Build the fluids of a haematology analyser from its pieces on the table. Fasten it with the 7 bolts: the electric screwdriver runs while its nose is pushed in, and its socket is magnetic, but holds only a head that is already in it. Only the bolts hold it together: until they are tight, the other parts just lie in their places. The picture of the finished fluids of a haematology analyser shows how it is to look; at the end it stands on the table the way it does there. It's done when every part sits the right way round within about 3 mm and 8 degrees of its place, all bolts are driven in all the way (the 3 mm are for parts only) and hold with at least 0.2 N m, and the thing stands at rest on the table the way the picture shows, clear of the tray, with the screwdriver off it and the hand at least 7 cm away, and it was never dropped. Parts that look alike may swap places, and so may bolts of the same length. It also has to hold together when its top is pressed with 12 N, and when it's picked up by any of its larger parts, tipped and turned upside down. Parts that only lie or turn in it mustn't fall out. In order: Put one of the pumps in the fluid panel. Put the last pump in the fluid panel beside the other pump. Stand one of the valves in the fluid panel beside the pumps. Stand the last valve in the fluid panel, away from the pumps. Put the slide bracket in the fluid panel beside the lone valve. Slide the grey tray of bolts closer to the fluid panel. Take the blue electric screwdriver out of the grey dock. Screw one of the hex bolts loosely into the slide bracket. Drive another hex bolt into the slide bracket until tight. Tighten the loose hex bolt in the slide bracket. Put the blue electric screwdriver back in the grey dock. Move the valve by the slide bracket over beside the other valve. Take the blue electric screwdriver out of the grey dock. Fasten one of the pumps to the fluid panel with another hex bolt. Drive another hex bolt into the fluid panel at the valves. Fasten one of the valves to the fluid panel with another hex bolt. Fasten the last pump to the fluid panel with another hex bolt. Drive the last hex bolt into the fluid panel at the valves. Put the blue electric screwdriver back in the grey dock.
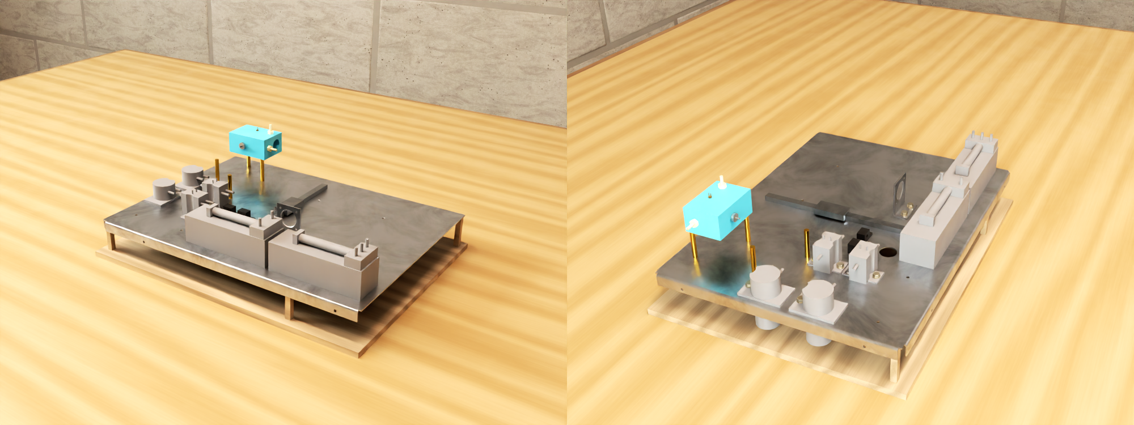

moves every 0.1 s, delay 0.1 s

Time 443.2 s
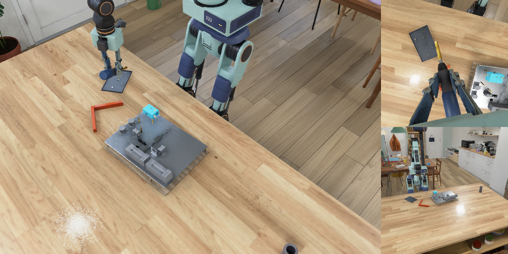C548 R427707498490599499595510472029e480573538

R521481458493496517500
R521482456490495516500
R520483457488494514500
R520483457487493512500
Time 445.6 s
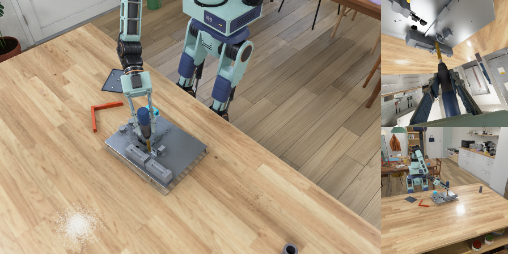C548 R463704424523549416597498525029e463596529

hold
hold
hold
hold
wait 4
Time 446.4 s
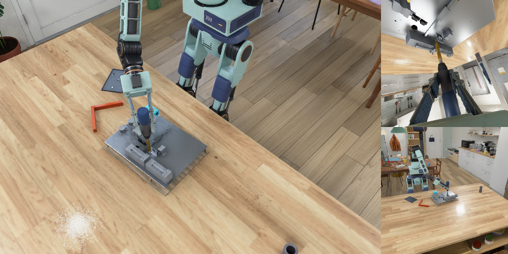C548 R463704424523549416597498525029e463596529

hold
hold
hold
hold
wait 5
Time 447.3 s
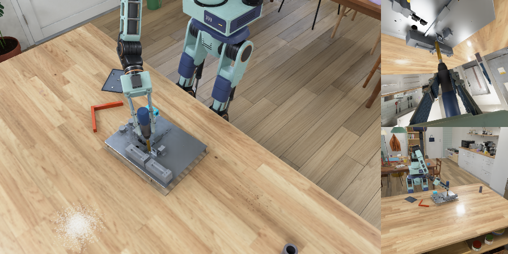C548 R463704424523549416597498525029e463596529

hold
hold
hold
hold
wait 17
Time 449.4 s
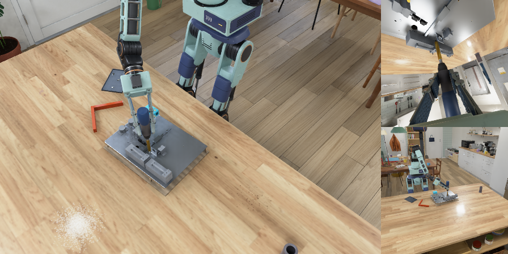C548 R463704424523549416597498525029e463596529

hold
hold
hold
hold
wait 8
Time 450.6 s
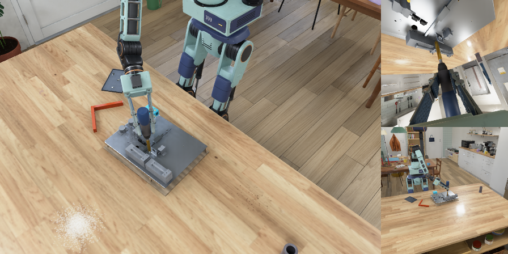C548 R463704424523549416597498525029e463596529

hold
hold
hold
hold
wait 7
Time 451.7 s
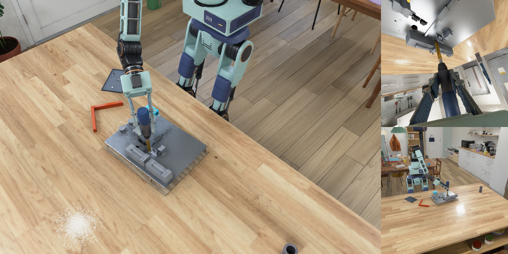C548 R463704424523549416597498525029e463596529

hold
hold
hold
hold
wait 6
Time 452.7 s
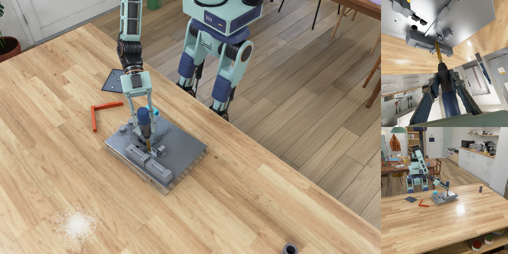C548 R463704424523549416597498525029e463596529

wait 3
R500500501
R500502501
R500504501
R500504501
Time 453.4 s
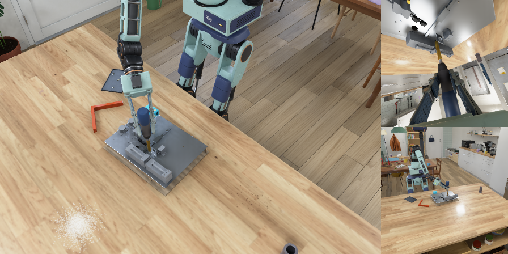C548 R463705424523549416597498525029e462597529

R501504501
R501505502
R501505502
R501504501
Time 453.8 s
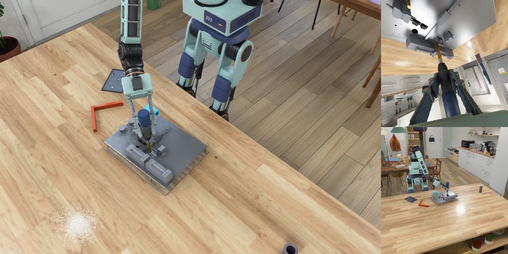C548 R464708425523549416597498525029e462599528

R501503501
hold
R499500501
hold
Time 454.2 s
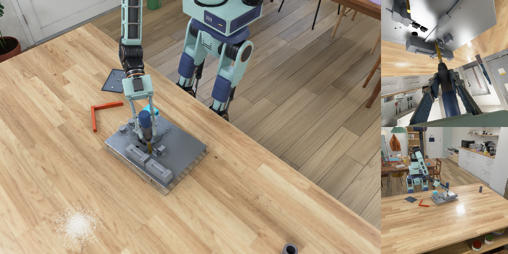C548 R464709425523549416597498525029e461599528

R499500499
hold
hold
R501499500
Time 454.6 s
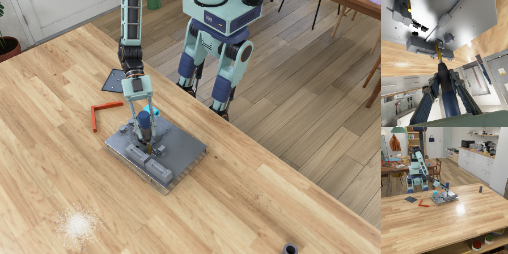C548 R464709425523549416597498525029e461600528

R501499501
hold
hold
hold
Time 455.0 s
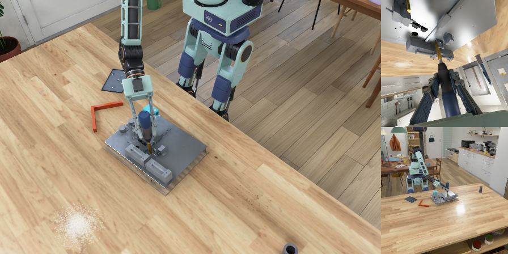C548 R464709425523549416597498525029e461599528

R499500500
hold
R500501500
R500501501
R500502501
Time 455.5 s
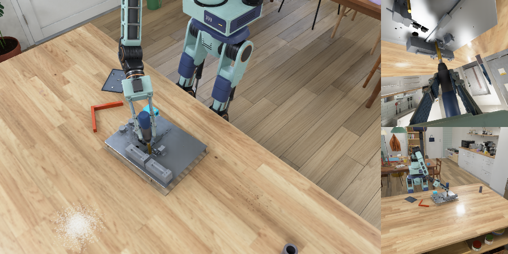C548 R464710425523549416597498525029e461600527

hold
R501501500
hold
hold
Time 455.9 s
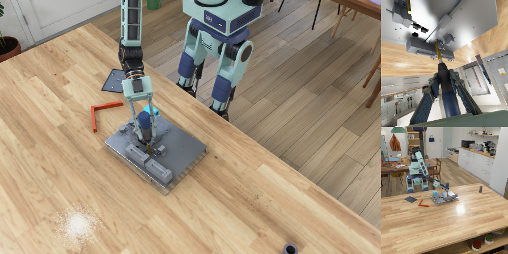C548 R464710425522549416597499525029e461600527

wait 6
R500500500
R500499499
R501499500
hold
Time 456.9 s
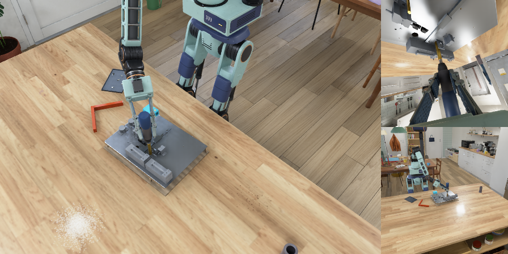C548 R464710425523549416597499525029e461600527

R501500501
hold
R501500501
hold
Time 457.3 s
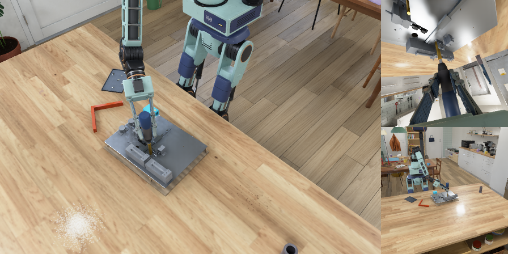C548 R464710425522549416597499525029e461600527

R500500501
hold
R498500501
R497500500
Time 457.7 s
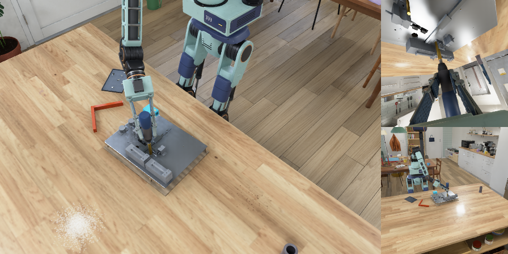C548 R464710425523549416597499525029e461600527

R498500499
R499501498
R501501497
R502501498
